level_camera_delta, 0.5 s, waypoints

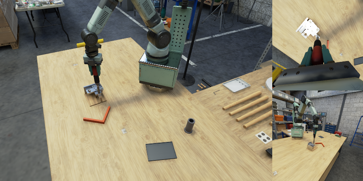R -235 603 842, 0 100 0, 100 0 -7, 32. Camera 841, 1 66 75, 100 -1 0

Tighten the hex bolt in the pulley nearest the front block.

R500506500500500500468
